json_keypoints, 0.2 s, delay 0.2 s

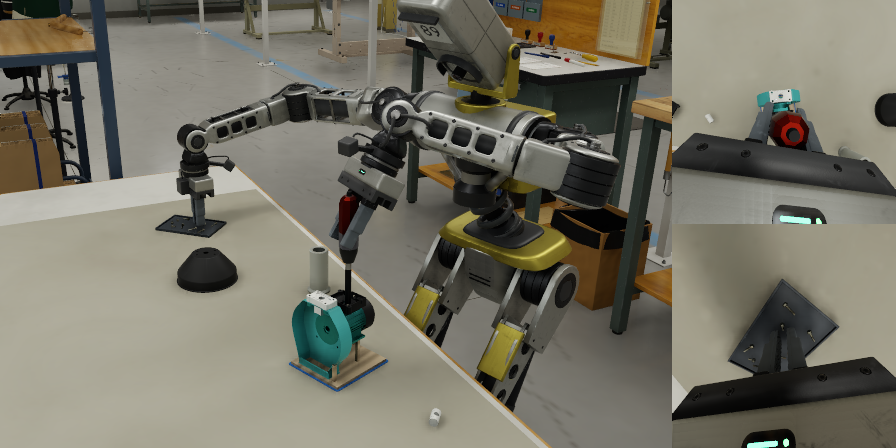R 355 -592 22, -1 0 -100, 18 98 0, 10. L 513 101 244, 49 -13 -86, -26 -97 -1, 30. Base. Camera 1278 920 724, -62 -68 -38, -74 67 1
{"right": {"points": [356.5, -592.1, 141.5, 352.4, -607.0, 21.6, 357.9, -577.5, 21.5]}, "left": {"points": [453.6, 116.4, 347.6, 506.2, 77.0, 244.1, 519.1, 125.5, 244.4]}, "base": [0.0, 0.0, 0.000]}

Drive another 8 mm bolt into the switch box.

{"right": {"points": [356.7, -591.7, 135.0, 352.8, -606.7, 15.1, 358.3, -577.2, 15.0]}, "left": {"points": [453.7, 116.4, 345.7, 507.6, 81.9, 242.2, 518.0, 120.8, 242.5]}, "base": [-0.2, 0.0, 0.000]}
